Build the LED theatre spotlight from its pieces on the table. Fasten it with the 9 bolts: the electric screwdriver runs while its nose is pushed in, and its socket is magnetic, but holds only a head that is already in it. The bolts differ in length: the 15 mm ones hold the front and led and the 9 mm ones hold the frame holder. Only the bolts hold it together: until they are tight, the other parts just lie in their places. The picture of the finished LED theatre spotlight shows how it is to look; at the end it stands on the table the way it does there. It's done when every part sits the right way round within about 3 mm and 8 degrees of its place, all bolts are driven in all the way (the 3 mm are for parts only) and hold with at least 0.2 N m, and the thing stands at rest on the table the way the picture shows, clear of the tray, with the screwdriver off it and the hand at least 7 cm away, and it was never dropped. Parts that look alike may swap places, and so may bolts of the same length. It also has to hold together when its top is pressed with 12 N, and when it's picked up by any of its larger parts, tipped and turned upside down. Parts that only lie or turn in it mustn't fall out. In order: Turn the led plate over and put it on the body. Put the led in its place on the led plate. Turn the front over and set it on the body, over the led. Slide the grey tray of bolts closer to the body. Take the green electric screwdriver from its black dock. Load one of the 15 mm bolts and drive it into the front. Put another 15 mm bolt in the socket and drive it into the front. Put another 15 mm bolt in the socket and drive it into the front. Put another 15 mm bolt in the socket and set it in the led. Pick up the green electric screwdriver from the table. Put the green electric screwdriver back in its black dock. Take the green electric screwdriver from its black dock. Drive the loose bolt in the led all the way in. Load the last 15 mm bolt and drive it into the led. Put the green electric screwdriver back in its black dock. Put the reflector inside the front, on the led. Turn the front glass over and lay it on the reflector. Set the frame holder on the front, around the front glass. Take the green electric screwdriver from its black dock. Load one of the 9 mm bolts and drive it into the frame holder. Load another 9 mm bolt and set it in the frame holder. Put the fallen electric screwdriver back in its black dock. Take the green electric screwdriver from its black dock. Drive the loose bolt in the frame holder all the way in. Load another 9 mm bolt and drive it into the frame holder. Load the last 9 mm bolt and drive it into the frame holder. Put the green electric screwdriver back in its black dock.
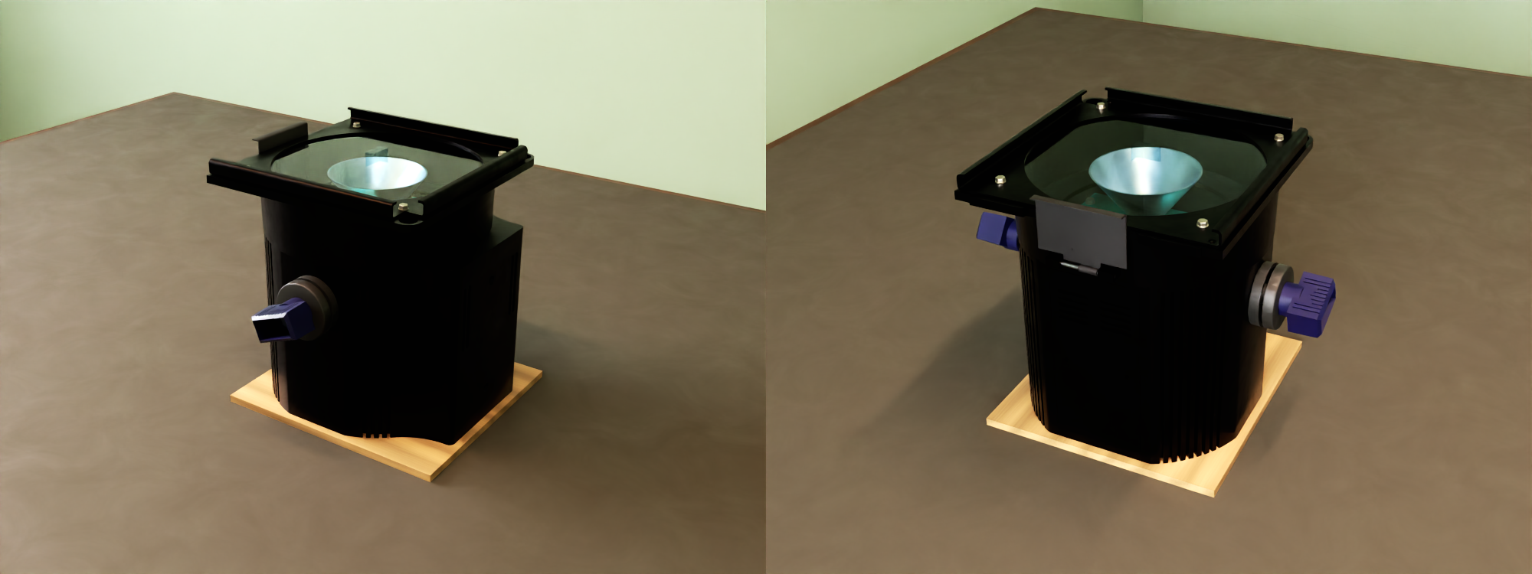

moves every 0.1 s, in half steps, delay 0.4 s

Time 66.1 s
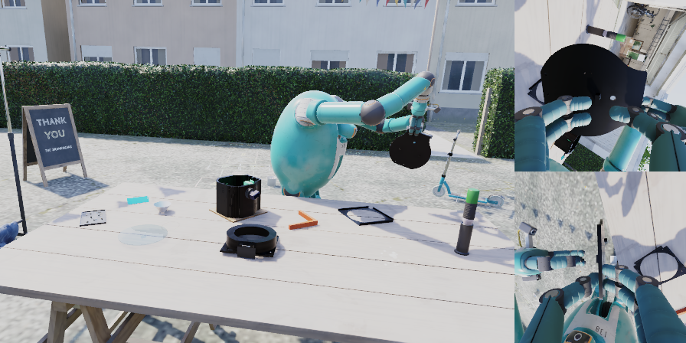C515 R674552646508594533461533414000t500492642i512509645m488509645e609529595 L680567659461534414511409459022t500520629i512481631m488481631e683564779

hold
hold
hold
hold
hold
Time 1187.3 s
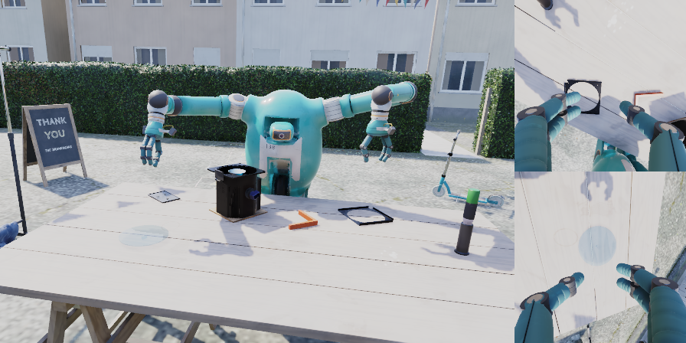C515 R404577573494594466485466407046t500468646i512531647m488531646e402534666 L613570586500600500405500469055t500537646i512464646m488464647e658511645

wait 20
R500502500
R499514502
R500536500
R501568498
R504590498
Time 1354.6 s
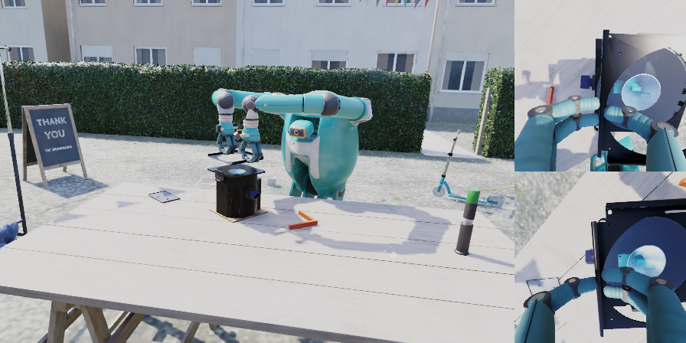C515 R466583642500600501565501424006t500488629i512510630m488512630e456527715 L494584609500600500436499577004t500513629i512492630m488492630e568523609

R502508501
Ri500494496
hold
Rt500506497
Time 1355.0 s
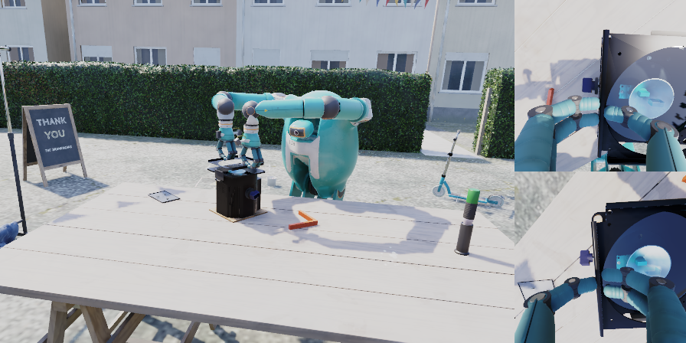C515 R466590639501600500565500424005t500488629i512510630m488512630e456530713 L494590607500600500435500576004t500513629i512492630m488492630e569527609

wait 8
Rm500493495
hold
hold
Rm500493496
hold
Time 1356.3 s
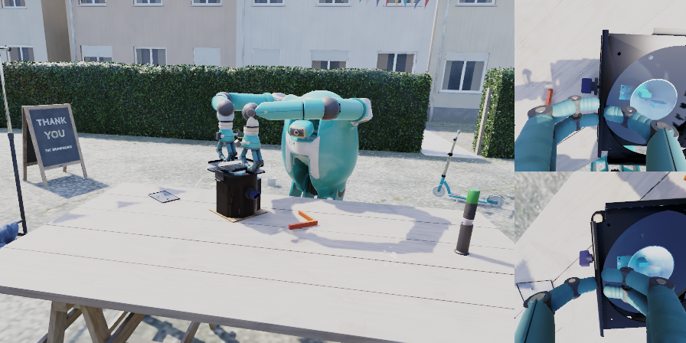C515 R467591639501600500565499424005t500488629i512510630m488512630e456531714 L494591607500600500435500576004t500513629i512492630m488492630e569527609

hold
hold
hold
hold
hold
hold
hold
hold
hold
Ri500494497
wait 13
R500502500 L499502502
R500508500 L499508502
R499514502 L499516502
R499518502 L498518499
R500520500 L498518499
R498516499 L498514499
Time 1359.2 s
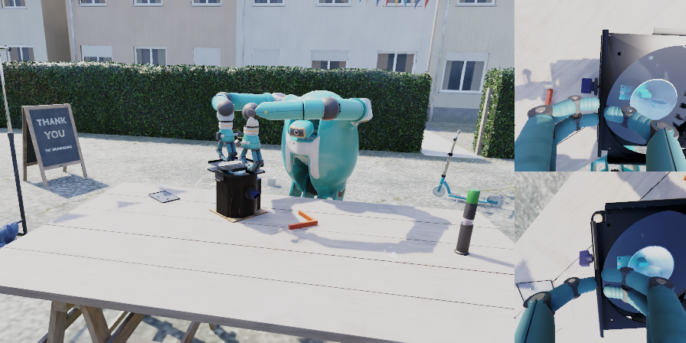C515 R466591639501600500565499424005t500488629i512509630m488511630e456531714 L494591607500600500435500576004t500513629i512492630m488492630e569527609

R497510500i500494496 L498510499
R497506500 L498506499
R500506500 L500506500
R500506500 L501506498
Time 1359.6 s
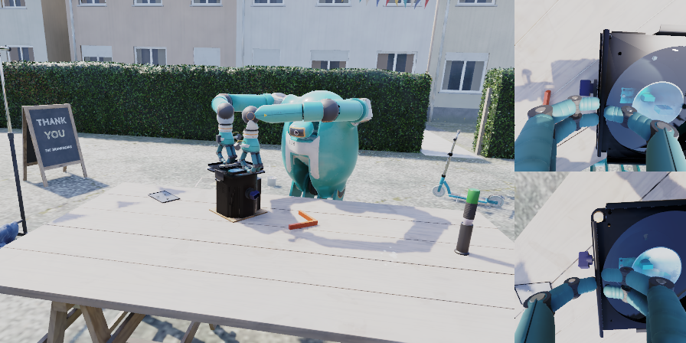C515 R466594640501600500565499424005t500488629i512510631m488511630e456533714 L494595607500600500435500576004t500513629i512492630m488492630e568529609

hold
hold
Rm500494497 L500504500t500498500
hold
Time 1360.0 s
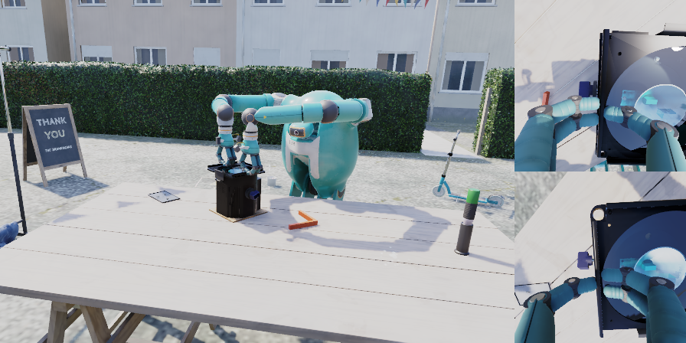C515 R466596639501600500565499424006t500488629i512510630m488511630e456534714 L494596607500600500435500576004t500513629i512492630m488492630e568530609

hold
hold
hold
hold
Li500502499
hold
hold
hold
hold
hold
hold
hold
Lt500499500m500502499
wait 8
Ri500494497
hold
hold
hold
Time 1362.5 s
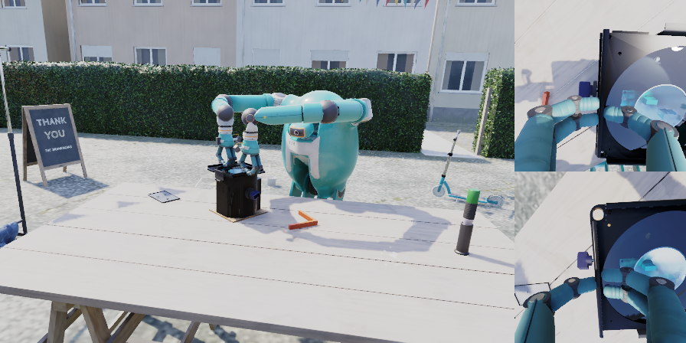C515 R466596639500600499565499424006t500488629i512510630m488511630e456534714 L494596607500600500435500576004t500512629i512492630m488492630e568530609

hold
hold
hold
hold
hold
hold
Lt500499501
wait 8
R500502500503500500500 L503502500501500498500
R500500500 L503500500
R500500500501498498500t500507496 L502500501500498497500t500499500
Rt500506497i500494497 Lt500497499m500502500
Rm500495498 L500500500t500496498i500502500
Ri500494497
Lm500503499
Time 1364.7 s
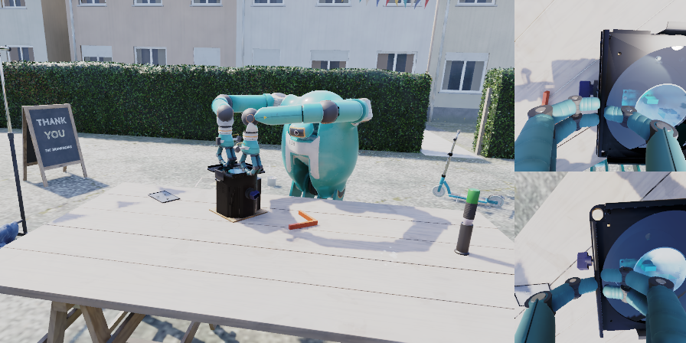C515 R466596639501600500565500424003t500489629i512509630m488510629e456534713 L494596607501600500435500576003t500512630i512493630m488492630e568530609

Rm500494498
Lm500502499
hold
Rt500506496
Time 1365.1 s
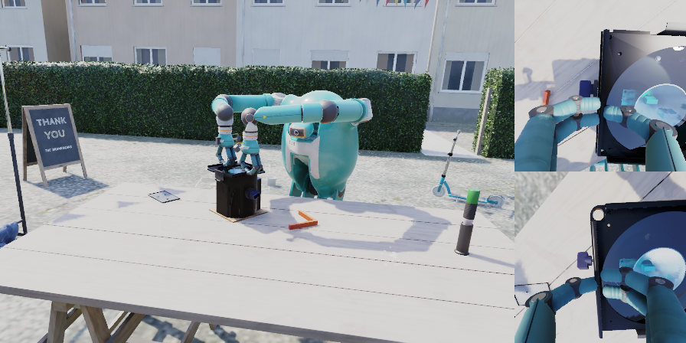C515 R466596639501600500566499425003t500490629i512509630m488510630e456534713 L494596607501600500435501576002t500512630i512493630m488493630e568530609

hold
hold
hold
hold
hold
Lt500495498i500503499m500503499
Lt500495497
Lt500494497i500504498m500504498
hold
Lt500493496i500504498m500505498
Li500505498
Lt500492495i500505497m500505497
Li500506497m500506497
Lt500491495
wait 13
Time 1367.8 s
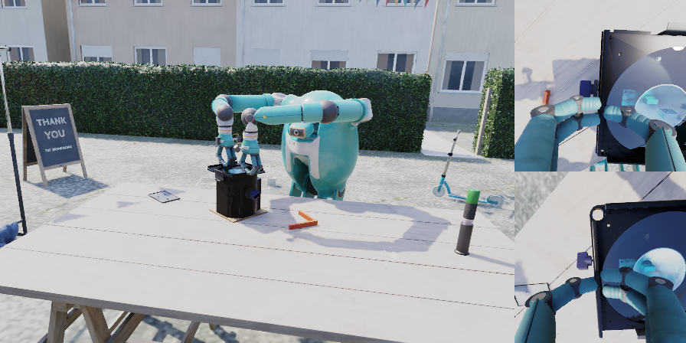C515 R466596639501600500566499425003t500490629i512509630m488510630e456534713 L494596607501600500434501576001t500512630i512494630m488494630e568530609

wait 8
L500502500501500498500
R499502502501502498500
hold
Rm500494497
hold
hold
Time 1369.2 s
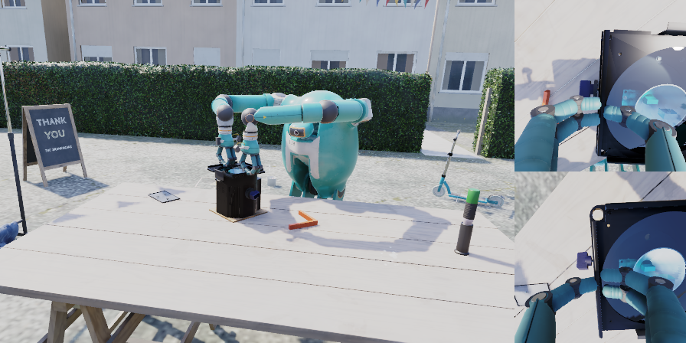C515 R466596639501600500566499425003t500490629i512509630m488510630e456534713 L494596607502600500434501576001t500512630i512494630m488494631e567530610

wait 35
Ri500495498
Rt500503499i500498499m500497499 Lt500494495i500503497m500503497
Rt500499500i500501500m500501500 Lt500501499i500496499m500496499
Rt500498500i500502500m500502500 Lt500507499i500489500m500490500
Rt500496500i500503500m500503500 Lt500509501i500489501m500489501
Rt500495500i500504500m500504500 L500500500t500509501i500490501m500490501
Rt500491501i500508500m500507500 Lt500507502i500495501
Rt500493500i500507500 Li500498500m500498500
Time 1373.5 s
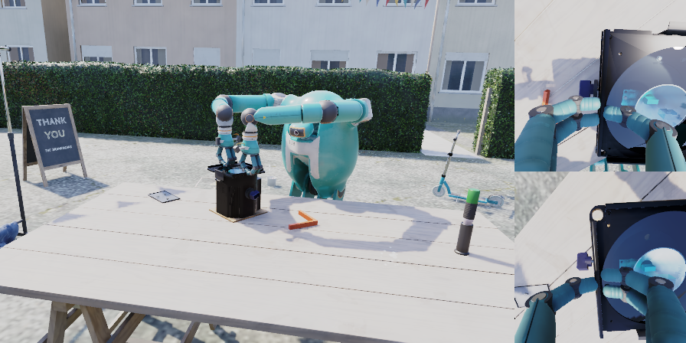C515 R466596639502600501565499424004t500489629i512509630m488511630e456534713 L494596607502600501434501576003t500512629i512492629m488492630e567530610

Rt500496500 Lt500503501
Lt500502500
hold
Ri500501500
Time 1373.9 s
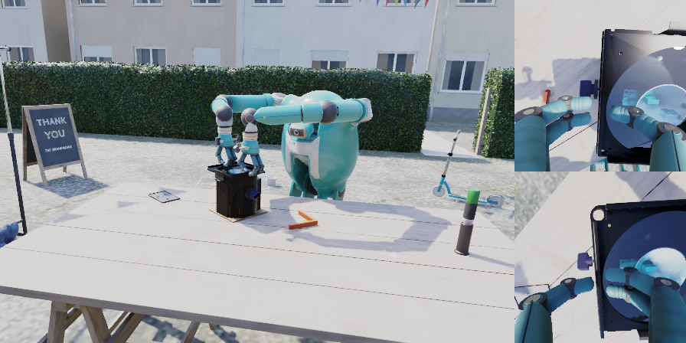C515 R466596639502600501565499424016t500482630i512515630m488516630e456534713 L494596607502600501434501576023t500521630i512481631m488481631e567530610

Lt500500501
Lt500499501
hold
Lt500499500
Lt500499500
Lt500498500
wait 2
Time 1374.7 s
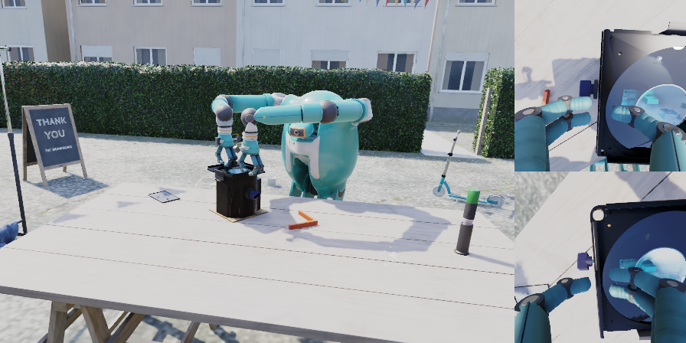C515 R466596639502600501565499424022t500480629i512519630m488519630e456534713 L494596607502600501434501576023t500521630i512481631m488481631e567530610

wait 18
Lt500501500
hold
hold
hold
hold
hold
hold
hold
hold
hold
hold
Lt500500501
hold
hold
hold
hold
hold
hold
hold
hold
hold
hold
hold
hold
hold
Lt500501500
hold
hold
hold
hold
hold
hold
hold
hold
hold
hold
Lt500500501
hold
hold
hold
hold
hold
hold
hold
hold
hold
Lt500501500
hold
hold
hold
hold
hold
hold
hold
hold
hold
hold
Lt500500501
hold
hold
hold
hold
hold
hold
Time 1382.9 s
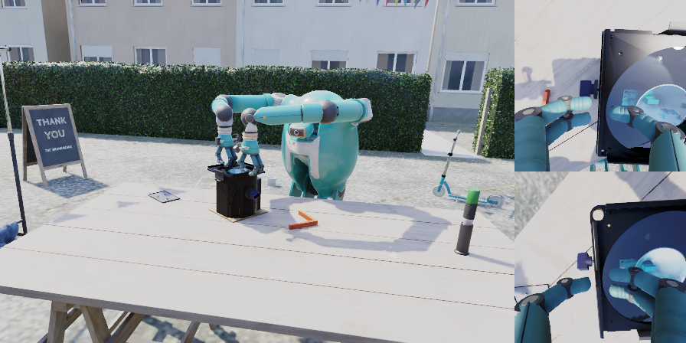C515 R466596639502600501565499424022t500480629i512519630m488519630e456534713 L494596607502600501434501576022t500520629i512481631m488481631e567530610

hold
hold
hold
Lt500501500
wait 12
Lt500500501
hold
hold
hold
hold
hold
hold
hold
hold
hold
Lt500501500
hold
hold
hold
hold
hold
hold
hold
hold
hold
hold
hold
L500494500
L501482498t500500501
L501466498
L503452500t500499500
L500446500
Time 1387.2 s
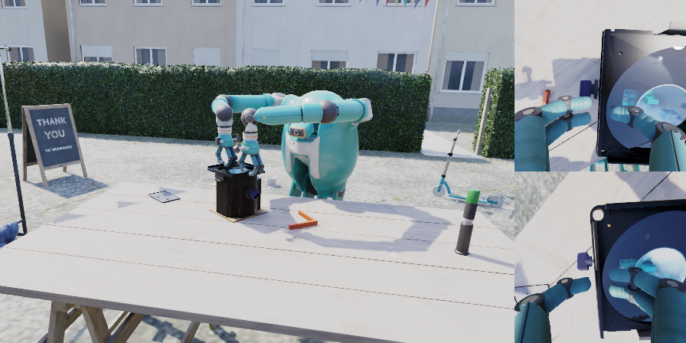C515 R466596639502600501565499424022t500480629i512519630m488519630e456534713 L494596607502600501434501576022t500520629i512481631m488481631e567530610

L498448499e497466508
L500464500
L500482500
hold
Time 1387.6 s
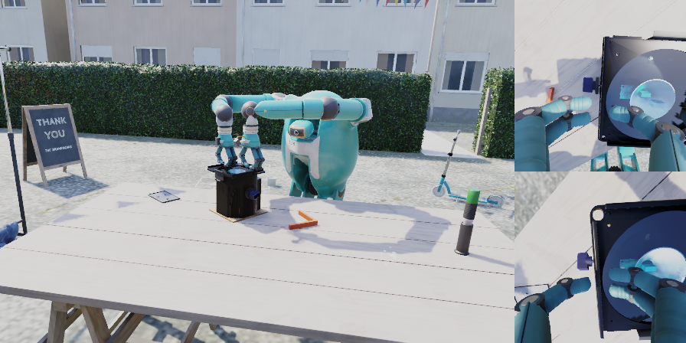C515 R466596639502600501565499424022t500480629i512519630m488519630e456534713 L495588607502600500435501576022t500520630i512481631m488481631e568527609

R500500497
hold
R500500500
hold
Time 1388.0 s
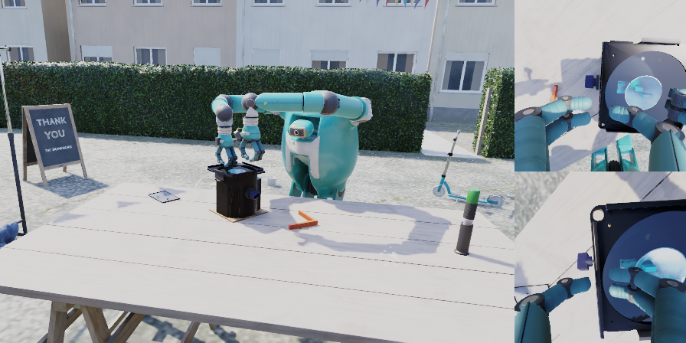C515 R466596639502600501565499424022t500480629i512519630m488519630e457534713 L494582607502600501434501576022t500520630i512481631m488481631e568522610

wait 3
Lt500502502i500498502m500498502
Lt500513511i500486511m500487511
Lt500532517i500466517m500467517
Lt500546514i500458514m500458514
Lt500540505i500463506m500463506
Li500479500m500479500
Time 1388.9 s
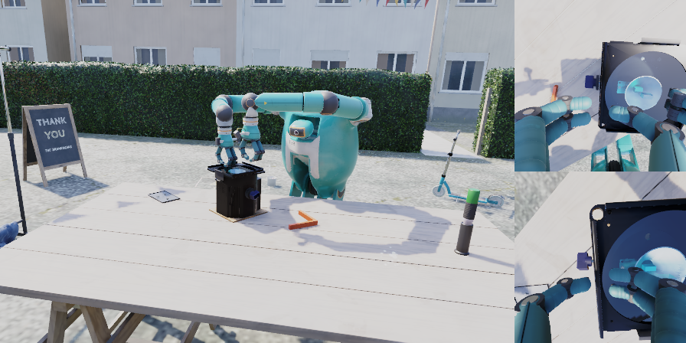C515 R466596639502600501565499424022t500480629i512519630m488519630e457534713 L494581607502600501434501576022t500520630i512481631m488481631e568522610

Lt500511498i500487498m500487498
Lt500504498
Lt500502499
hold
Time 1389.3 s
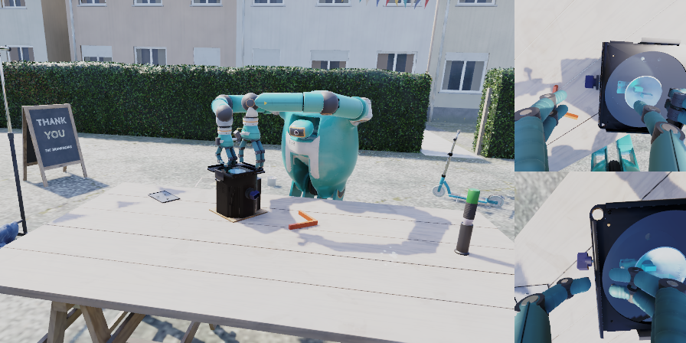C515 R466596639502600501565499424022t500480629i512519630m488519630e457534713 L494581607502600501434501576108t500564648i512439649m488439649e568522610

hold
hold
hold
hold
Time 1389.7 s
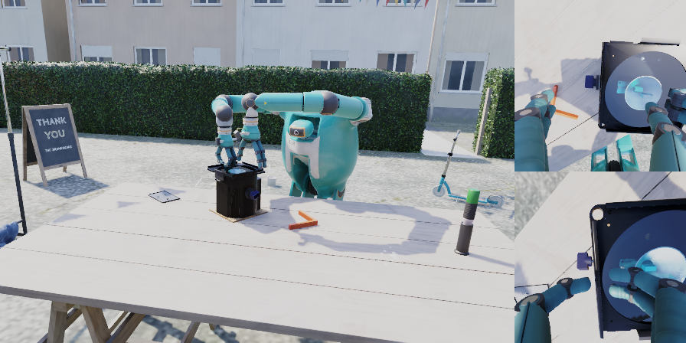C515 R466596639502600501565499424022t500480629i512519630m488519630e457534713 L494581607502600501435501576126t500574646i512426647m488426647e568522610

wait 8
Lt500498500i500502500m500502500
R500492500 L511502495501506498500t500489500i500510500m500510500
R499480502t500502500i500498500m500499500 L527502489501514498500t500488500i500512500m500511500
R499456502500490500500t500505500i500495500m500496500 L551498479500526500500t500489500i500510499m500510499
R499434504500478500500t500505500 L577496470500540500500t500492500i500510499m500510499
R489436526500466500500t500504500i500496500m500496500 L593496465502546501500t500494500i500511500m500510500
R476456559500458500500t500501499i500499499m500499500e476472559 L597496463502548501500t500495500i500512500m500511500
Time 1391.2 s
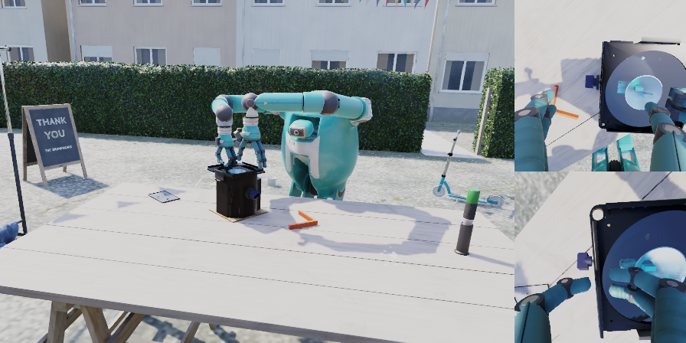C515 R466596639502600501565499424022t500480629i512519630m488519630e457534713 L495582606502600501436501577124t500572646i512430647m488430647e568522610

R466472584498456499500t500505497i500495498m500496498 L597494463501550498500t500494500i500512500m500512500
R462478593500454500500t500509494i500492496m500492496 L597492463501550498500t500493500i500512500m500511500e595490471
R461478597500454500500t500508496 L597494463503550500500t500492500i500512500m500511500
R461478597500454500500t500497503i500502502m500501502 L599500459503550500500t500492500i500505500m500510500
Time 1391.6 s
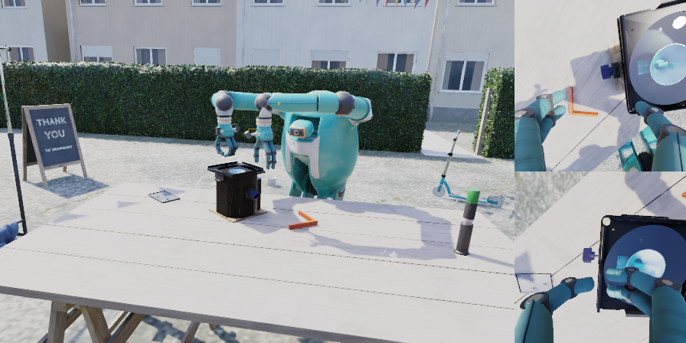C515 R465584642502600501576499435013t500485629i512515630m488515630e456528716 L510581600502600500458501591097t500559646i512444647m488444647e584521600

R461480595500454500500 L597498458501550498500t500491500i500505500m500505500
R463482591502454501500i500505503 L597494458501550498500t500491500i500503500m500504500
R463482591502454501500e506478589 L595494459502550501500t500491500e591490505
R461482595499452502500 L597496458502550501500t500498499i500505499m500505499
